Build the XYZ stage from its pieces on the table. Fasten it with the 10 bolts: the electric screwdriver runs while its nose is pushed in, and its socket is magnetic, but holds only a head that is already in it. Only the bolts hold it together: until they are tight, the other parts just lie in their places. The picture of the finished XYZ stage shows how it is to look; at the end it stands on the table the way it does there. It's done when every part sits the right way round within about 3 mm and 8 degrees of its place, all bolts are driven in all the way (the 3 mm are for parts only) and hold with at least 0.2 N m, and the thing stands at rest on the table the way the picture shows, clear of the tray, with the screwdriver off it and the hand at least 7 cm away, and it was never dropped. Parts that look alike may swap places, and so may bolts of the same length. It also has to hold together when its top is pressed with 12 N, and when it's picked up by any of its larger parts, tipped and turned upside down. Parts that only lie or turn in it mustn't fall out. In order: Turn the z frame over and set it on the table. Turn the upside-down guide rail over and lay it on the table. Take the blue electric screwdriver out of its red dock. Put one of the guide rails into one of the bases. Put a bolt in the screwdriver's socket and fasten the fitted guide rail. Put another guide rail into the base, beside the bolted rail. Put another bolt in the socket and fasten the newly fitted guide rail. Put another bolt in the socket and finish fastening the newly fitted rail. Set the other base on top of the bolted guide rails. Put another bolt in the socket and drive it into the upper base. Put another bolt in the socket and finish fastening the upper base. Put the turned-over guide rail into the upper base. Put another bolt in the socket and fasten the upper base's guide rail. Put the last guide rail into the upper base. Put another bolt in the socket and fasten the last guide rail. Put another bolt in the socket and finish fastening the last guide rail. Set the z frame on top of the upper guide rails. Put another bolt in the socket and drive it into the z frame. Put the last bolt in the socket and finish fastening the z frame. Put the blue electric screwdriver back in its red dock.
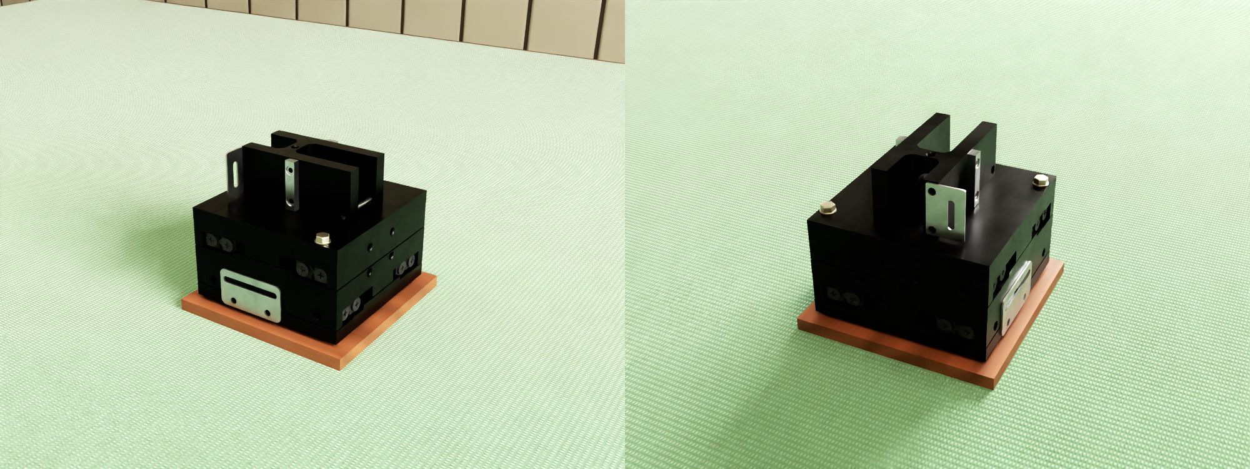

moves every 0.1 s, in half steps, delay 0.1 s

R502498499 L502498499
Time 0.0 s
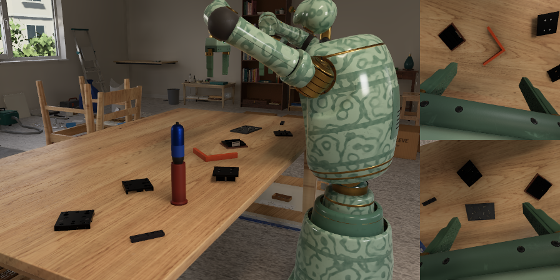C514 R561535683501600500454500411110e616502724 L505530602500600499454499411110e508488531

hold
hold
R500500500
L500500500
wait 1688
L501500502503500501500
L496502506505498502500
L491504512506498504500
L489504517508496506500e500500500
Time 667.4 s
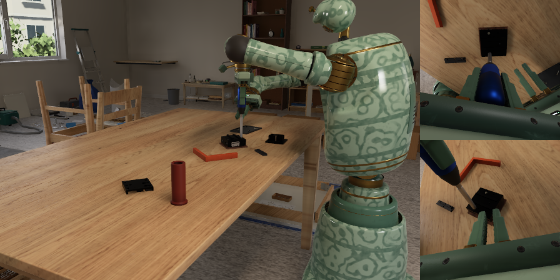C514 R530581661456559432416501555012e616543734 L531562642500600500494500600034e522505570

hold
L502498499
L502504499
L502508499
L500512500
L500514500
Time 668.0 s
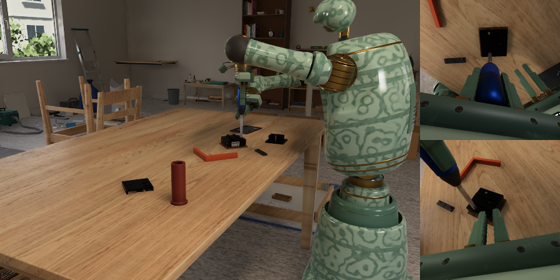C514 R530581661456559432416501555012e616543734 L531562641499600500494500600034e522506570

L500512500
L500512500
hold
L500514500
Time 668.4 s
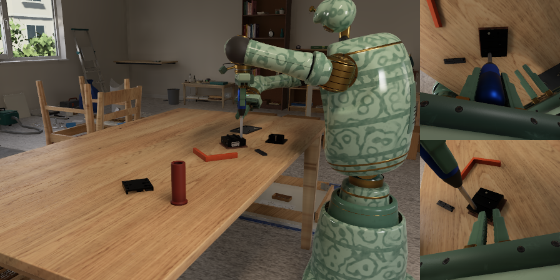C514 R530581661456559432416501555012e616543734 L531563641499600500494500600034e522506570

L500516500
hold
hold
hold
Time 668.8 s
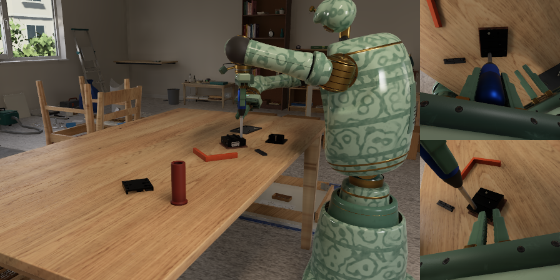C514 R530581661456559432416501555012e616543734 L531563642499600500494500600034e522506570

hold
hold
hold
L500516500
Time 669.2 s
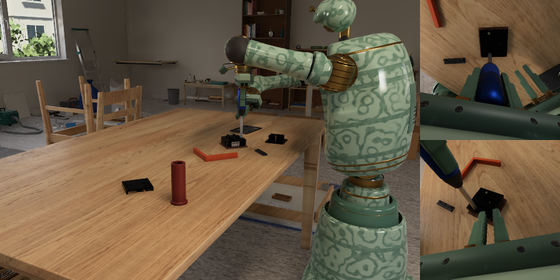C514 R530581661456559432416501555012e616543734 L531564642499600500494500600034e522506570

hold
hold
hold
hold
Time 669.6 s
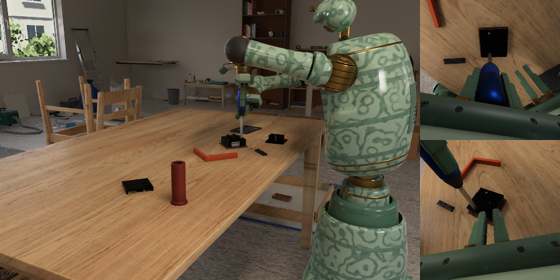C514 R530581661456559432416501555012e616543734 L531564642499600500494500600034e522506570

hold
L500516500
hold
hold
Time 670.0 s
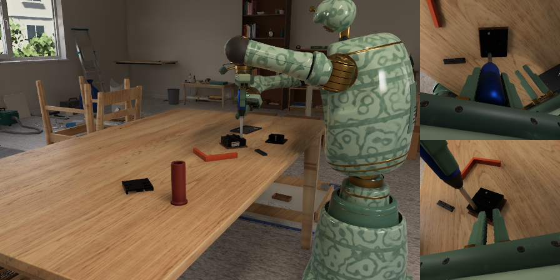C514 R530581661456559432416501555012e616543734 L531564642499600500494500600034e522507570

hold
hold
L500516500
hold
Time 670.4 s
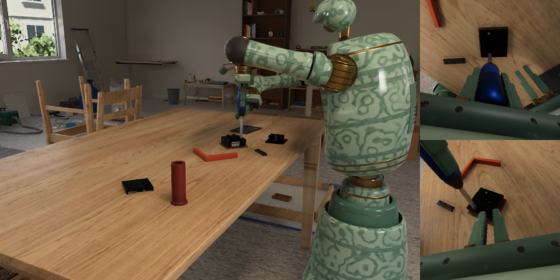C514 R530581661456559432416501555012e616543734 L531564642499600500494500600034e522507570

hold
hold
L500516500
hold
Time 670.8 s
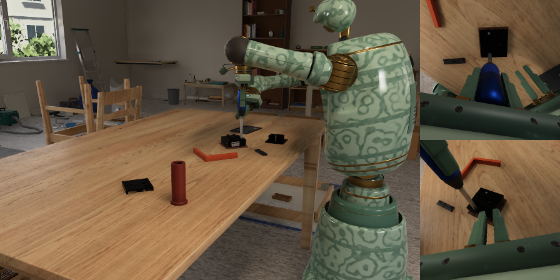C514 R530581661456559432416501555012e616543734 L531564642499600500494500600034e522507570

hold
hold
L500516500
hold
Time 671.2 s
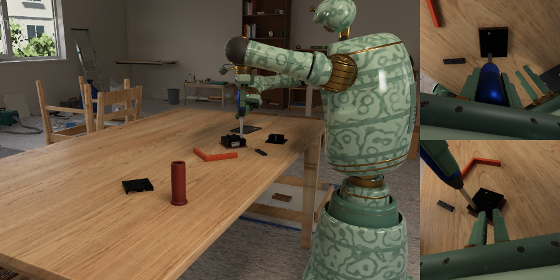C514 R530581661456559432416501555012e616543734 L531564642499600500494500600034e522507570

hold
L500516500
hold
hold
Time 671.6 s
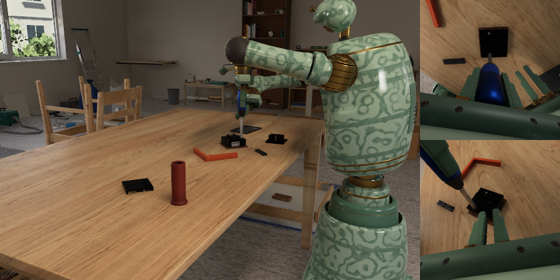C514 R530581661456559432416501555012e616543734 L531564642499600500494500600034e522507570

L500516500
hold
hold
L500516500
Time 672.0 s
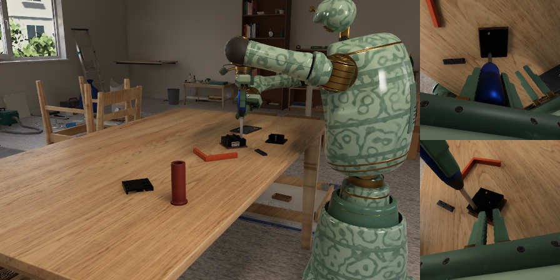C514 R530581661456559432416501555012e616543734 L531565642499600500494500600034e522507570

hold
hold
L500516500
hold
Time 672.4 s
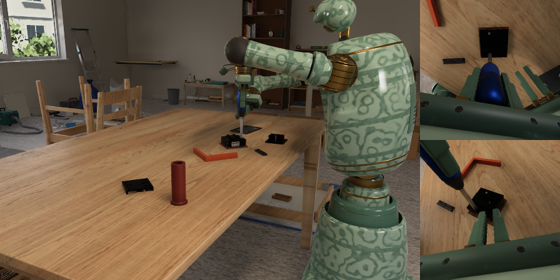C514 R530581661456559432416501555012e616543734 L531565641499600500493500600034e522507570

hold
hold
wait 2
Le495522498
hold
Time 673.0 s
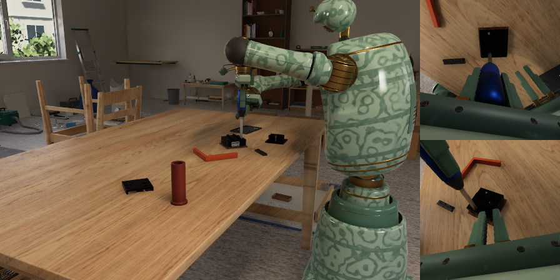C514 R530581661456559432416501555012e616543734 L531565641499600500494500600034e522507570

hold
hold
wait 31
R497502499
R492510490
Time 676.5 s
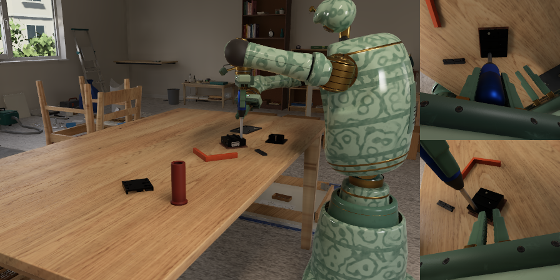C514 R530580661456559432416501555012e616543734 L531565641499600500494500600034e522508570

R487518481
R479528471
R474532467
R476532468
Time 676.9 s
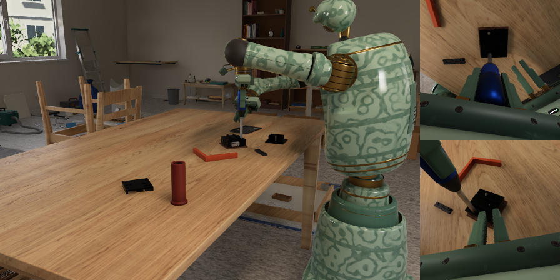C514 R527584657456559432416501555012e613545732 L531565641499600500494500600034e522508570

R482530472
R486530477
R488526483
R492520488
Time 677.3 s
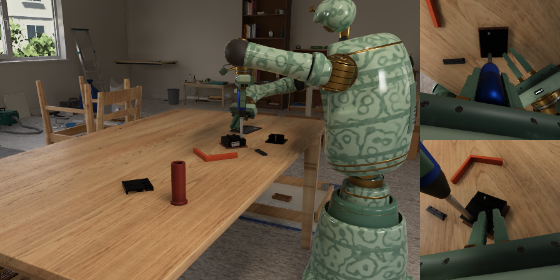C514 R523590651456559432416501555012e608549727 L531565641499600500494500600034e522508570

R495514493
R497510499
R500506500 L500512500
L500506500
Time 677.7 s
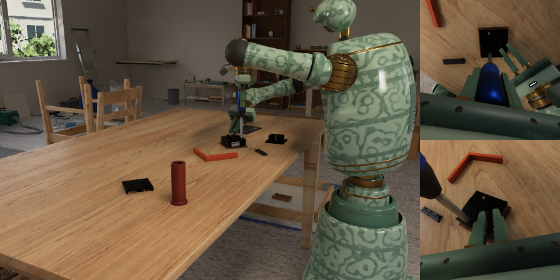C514 R522594650456559432416501555012e607551725 L531565641499600500494500600034e522508570

L500496500
L500482500
L500470500
L498456494
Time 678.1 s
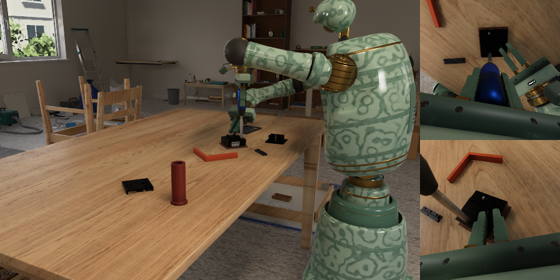C514 R522594650456559432416501555012e607551725 L531563641499600500494500600034e522508570

L495450485
L484452467
L475456452
R501498502 L466460434
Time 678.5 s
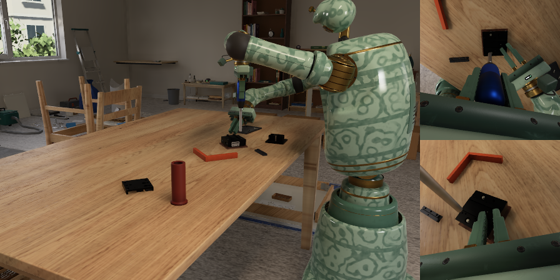C514 R522594650456559432416501555012e607551725 L529554638499600501494499600034e523502566

R504492505 L459464421
R507484508 L457466415
R510478511 L457466415
R513470519 L455466414
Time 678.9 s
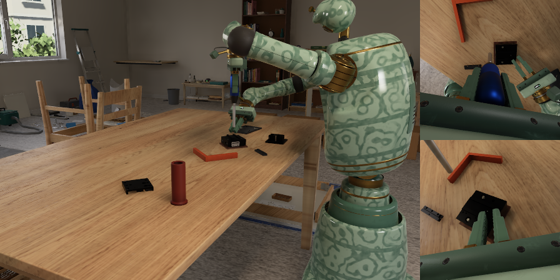C514 R522592651456559432416501555012e607550726 L521547623499600501494499600034e524499551

R517464524 L452466413
R521456529 L452466413498500501500
R526452525502502495508 L454466412
R527460512506504487500 L454466410
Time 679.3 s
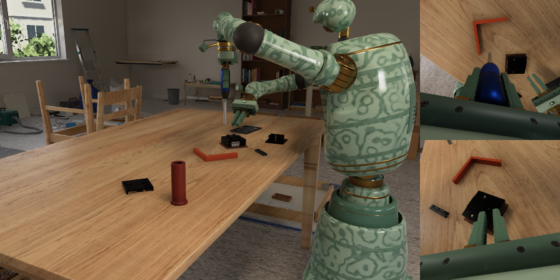C514 R526585656456559432417501555012e611546730 L511540605499600500494499600034e528497536

R530474487510508480523 L455468410
R530490460517514471500 L454470410
R532500436523518462517 L457472415
R533508420528524458500 L461472427498500501500
